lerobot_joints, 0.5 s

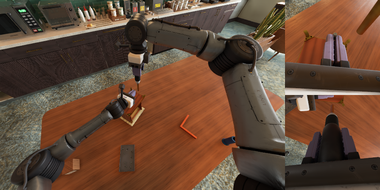R joints 108 36 -93 89 105 -97 7, 563 -184 456, 1 1 -100, 73 -69 0, 34. L joints 66 14 -85 89 18 -23 -129, 589 -150 262, 53 -80 -28, -83 -56 0, 3. Torso joints 381. Base. Head -27 54. Camera 225 -33 761, 52 -27 -81, -45 -89 0
{"right_j1.pos": 108.1, "right_j2.pos": 35.6, "right_j3.pos": -93.2, "right_j4.pos": 88.6, "right_j5.pos": 104.7, "right_j6.pos": -96.8, "right_j7.pos": 6.9, "right_grip.pos": 37, "left_j1.pos": 65.8, "left_j2.pos": 13.8, "left_j3.pos": -84.6, "left_j4.pos": 88.8, "left_j5.pos": 18.3, "left_j6.pos": -23.0, "left_j7.pos": -128.8, "left_grip.pos": 3, "t1.pos": 381.3, "forward.pos": 0.0, "left.pos": 0.0, "turn_left.pos": 0.0, "pan.pos": -27.0, "tilt.pos": 53.9}

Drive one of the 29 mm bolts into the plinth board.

{"right_j1.pos": 107.4, "right_j2.pos": 31.9, "right_j3.pos": -93.0, "right_j4.pos": 83.0, "right_j5.pos": 104.1, "right_j6.pos": -97.1, "right_j7.pos": 4.9, "right_grip.pos": 0, "left_j1.pos": 65.8, "left_j2.pos": 13.7, "left_j3.pos": -84.6, "left_j4.pos": 88.7, "left_j5.pos": 18.3, "left_j6.pos": -23.0, "left_j7.pos": -128.8, "left_grip.pos": 6, "t1.pos": 381.4, "forward.pos": 0.1, "left.pos": 0.0, "turn_left.pos": 0.0, "pan.pos": -27.1, "tilt.pos": 53.9}
